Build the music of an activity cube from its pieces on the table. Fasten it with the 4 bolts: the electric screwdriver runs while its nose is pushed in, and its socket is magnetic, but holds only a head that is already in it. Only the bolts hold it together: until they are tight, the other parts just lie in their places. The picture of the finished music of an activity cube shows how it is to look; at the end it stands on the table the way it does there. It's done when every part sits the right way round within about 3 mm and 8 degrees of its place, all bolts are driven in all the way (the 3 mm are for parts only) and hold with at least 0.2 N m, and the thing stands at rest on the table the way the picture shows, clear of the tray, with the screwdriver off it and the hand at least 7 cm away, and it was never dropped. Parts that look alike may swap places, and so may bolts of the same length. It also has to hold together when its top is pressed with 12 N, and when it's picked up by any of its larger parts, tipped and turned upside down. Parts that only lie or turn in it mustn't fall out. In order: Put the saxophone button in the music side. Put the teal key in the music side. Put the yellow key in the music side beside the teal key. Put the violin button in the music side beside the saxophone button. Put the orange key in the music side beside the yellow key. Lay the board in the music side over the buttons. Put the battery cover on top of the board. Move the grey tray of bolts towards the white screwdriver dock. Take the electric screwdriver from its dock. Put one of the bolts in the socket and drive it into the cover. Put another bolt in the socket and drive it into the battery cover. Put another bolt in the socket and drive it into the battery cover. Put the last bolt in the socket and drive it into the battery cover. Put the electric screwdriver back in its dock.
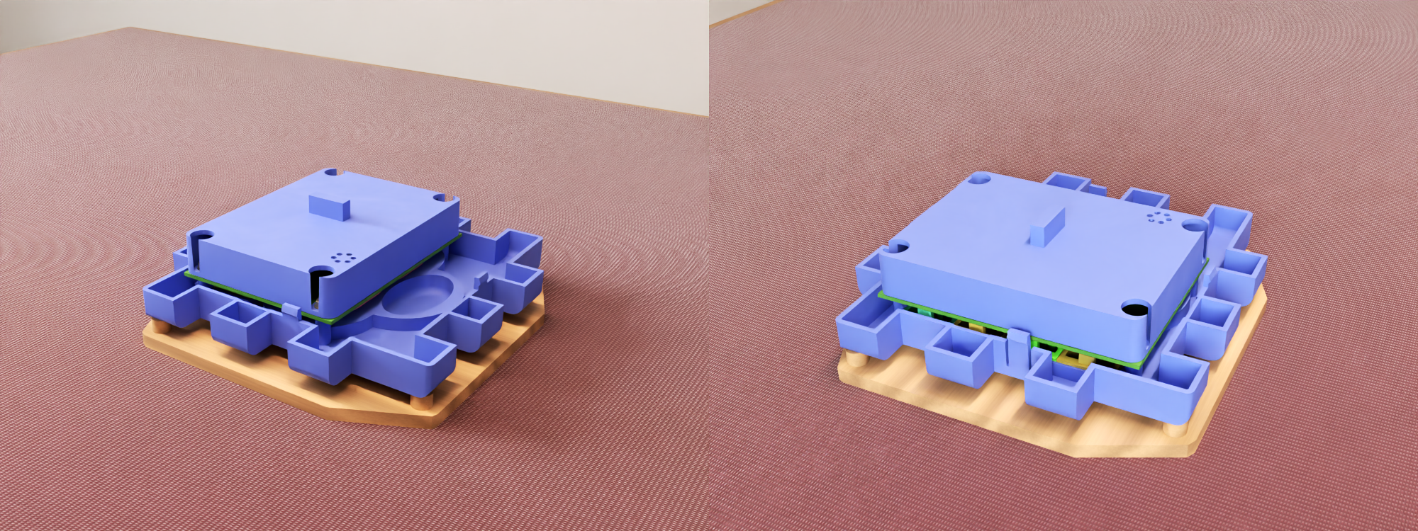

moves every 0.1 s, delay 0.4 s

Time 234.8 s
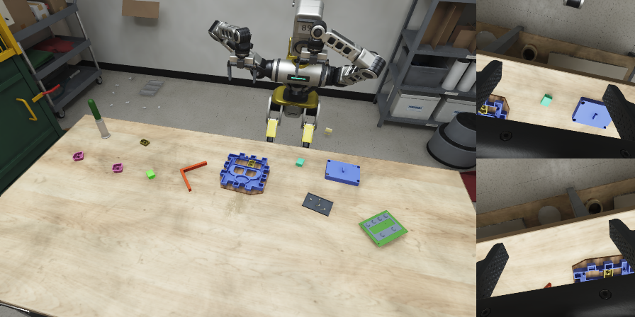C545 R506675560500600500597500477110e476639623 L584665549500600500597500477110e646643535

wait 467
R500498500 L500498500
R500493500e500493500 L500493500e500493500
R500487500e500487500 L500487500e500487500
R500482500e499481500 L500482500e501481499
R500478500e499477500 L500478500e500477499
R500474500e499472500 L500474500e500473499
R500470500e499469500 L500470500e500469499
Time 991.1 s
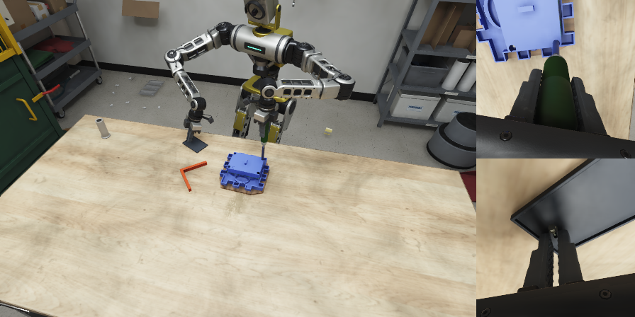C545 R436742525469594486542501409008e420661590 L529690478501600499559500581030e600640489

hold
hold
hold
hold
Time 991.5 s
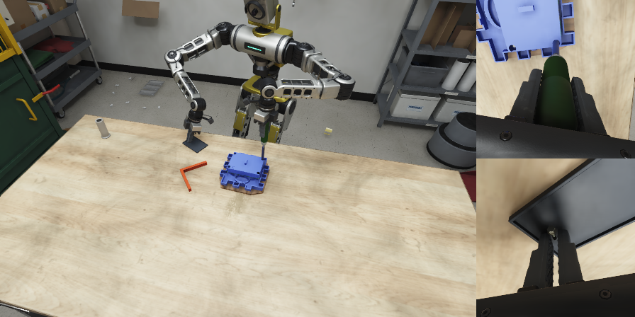C545 R436743525469594486542501409008e420662590 L529690478501600499559500581030e600640489

hold
hold
hold
hold
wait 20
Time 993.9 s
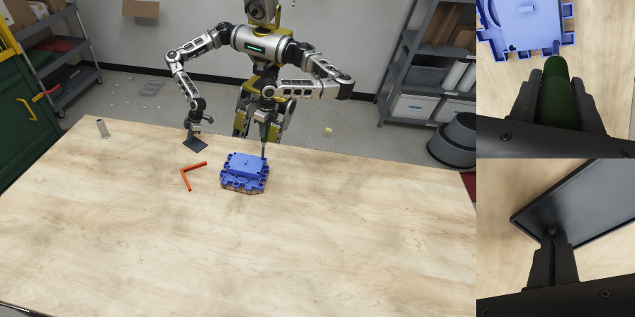C545 R436743525469594486542501409003e420662590 L529690478501600499559500581030e600640489

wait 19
L500502500
L501505500
L501506500
L501507500
hold
L501505500
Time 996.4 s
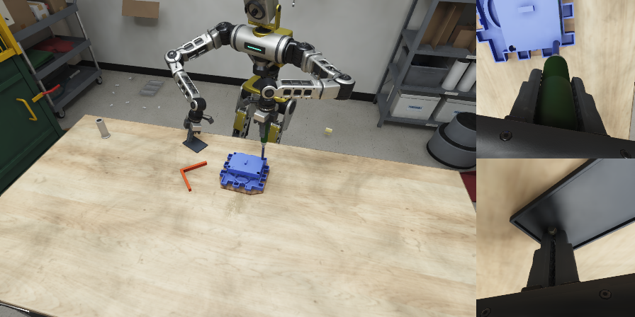C545 R436742525469594486542501409003e420662590 L529691478501600499559500581030e600641489

L500502500
R500500500 L500502500
L500504500
L500505500
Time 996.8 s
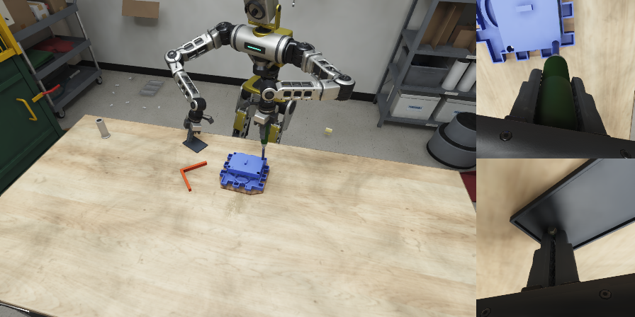C545 R436743525469594486542501409003e420662590 L529693478501600500559500581030e600641489

L500505500
L500507500
hold
hold
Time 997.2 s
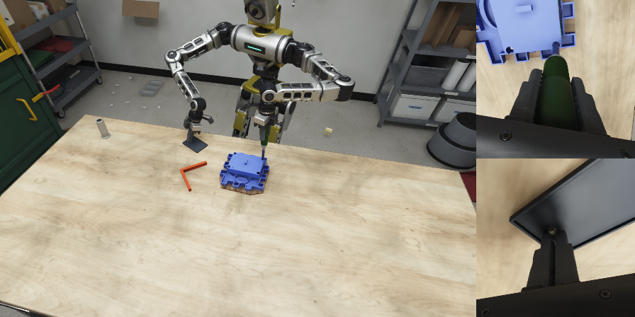C545 R436742525469594486542501409003e420662590 L530695478501600500559500581030e601642489

L500505500
hold
L500506500
hold
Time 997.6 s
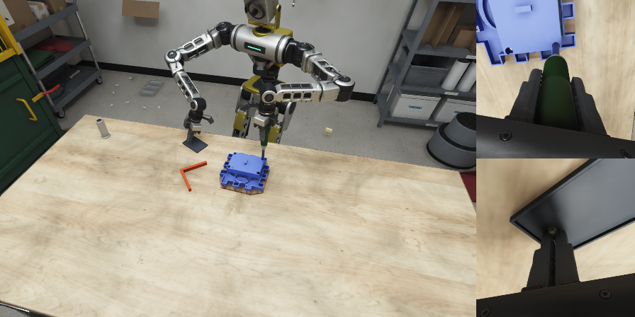C545 R436742525469594486542501409003e420662590 L529696478501600499559500581030e600642489

hold
hold
L500505500
L500506500
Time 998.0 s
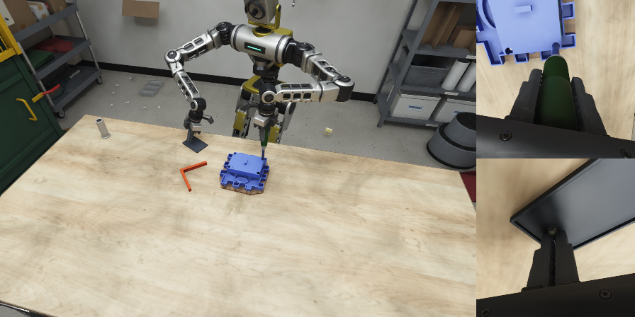C545 R436742526469594486542501409003e420662590 L529696478501600499559500581030e600642489

hold
hold
hold
hold
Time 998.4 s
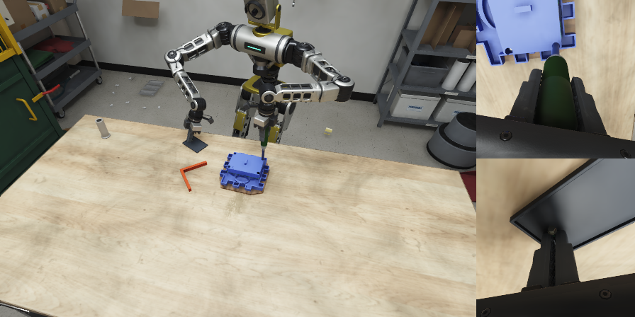C545 R436742526469594486542501409003e420662590 L529696478501600499559500581030e600643489

L500506500
hold
hold
hold
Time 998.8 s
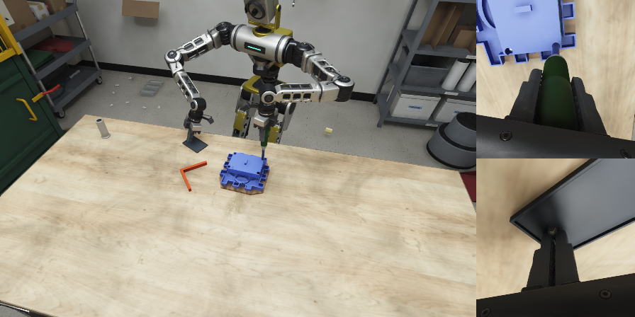C545 R436742526469594486542501409003e420662590 L529696478501600499559500581030e600643489

L500506500
hold
hold
hold
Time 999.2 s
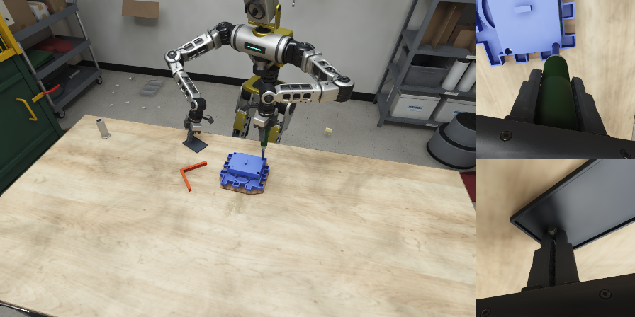C545 R436742526469594486542501409003e420662590 L529697478501600499559500581030e600643489

L500506500
hold
hold
L501506500
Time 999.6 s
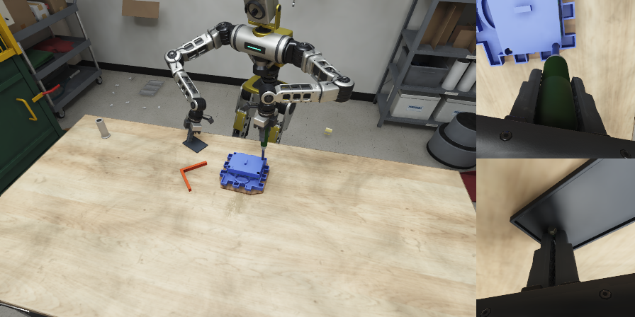C545 R436742526469594486542501409003e420662590 L529697478501600499559500581030e600643489

hold
L500506500
hold
L500506500
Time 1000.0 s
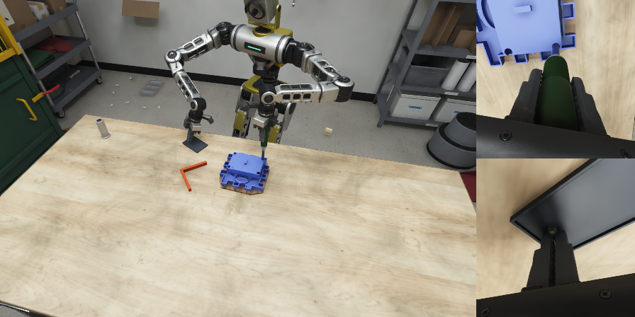C545 R436742526469594486542501409003e420662590 L529697478501600499559500581030e600643489

hold
hold
hold
L500506500
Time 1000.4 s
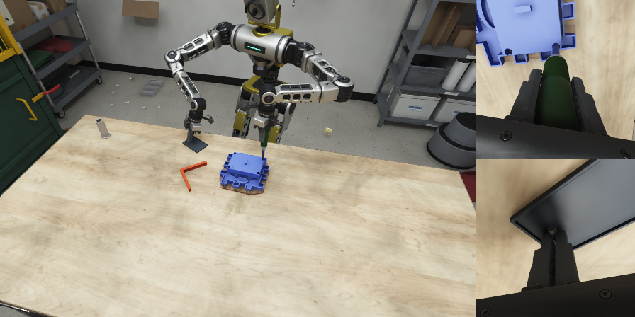C545 R436742526469594486542501409003e420662590 L529697478501600499559500581030e600643489

hold
hold
L500506500
hold
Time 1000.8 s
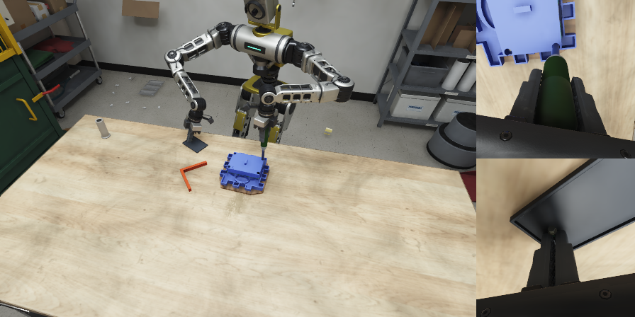C545 R436742526469594486542501409003e420662590 L529697478501600499559500581030e600643489

hold
hold
L500506500
hold
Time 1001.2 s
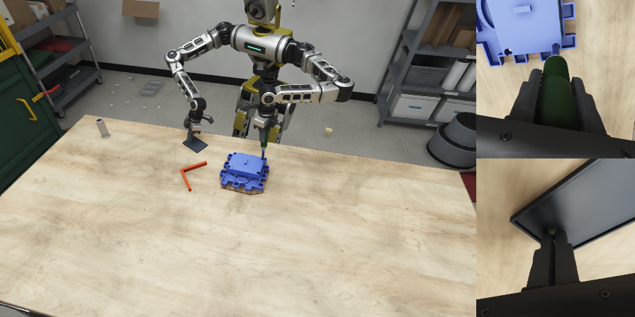C545 R436742526469594486542501409003e420662590 L529697478501600499559500581030e600643489

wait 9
L500504500500498501500
L501501500500495501500
L500493500
L499485500500498500500
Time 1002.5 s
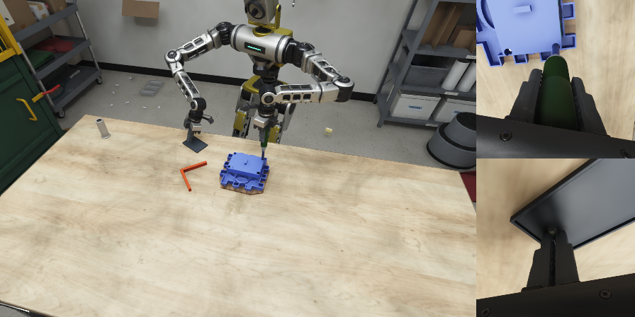C545 R436742526469594486542501409003e420662590 L529697478501600499559500581030e600643489

L498485500
L499492501
hold
L500499500
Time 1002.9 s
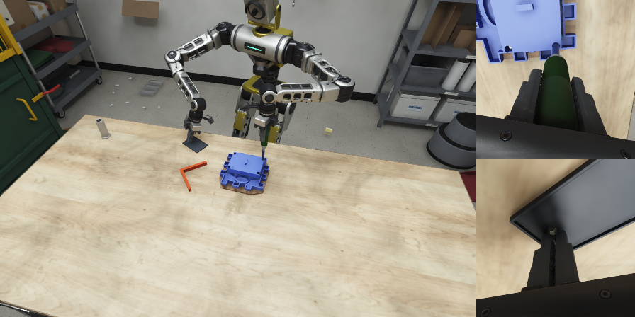C545 R436743525469594486542501409003e420662590 L530696478501600499555500583030e601643489

hold
hold
hold
hold
hold
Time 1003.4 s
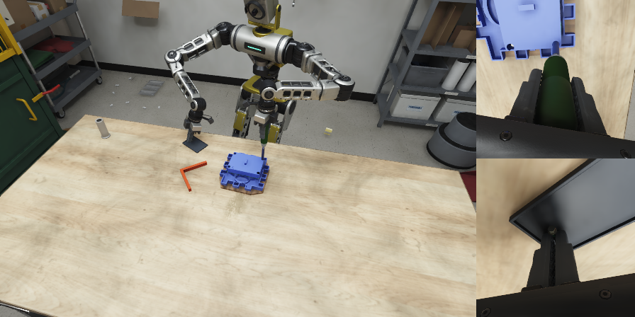C545 R436742525469594486542501409003e420662590 L529692478501600499555500584030e600642489

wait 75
L500498500
R500498500 L499495501
R501495501 L498490501
R503489500499501499500 L496483500500498500500
R505484497497502497500 L493478499500495501500
R507481491494506492500 L487475499500489500500
R509480485491509487500 L481474499500482500500
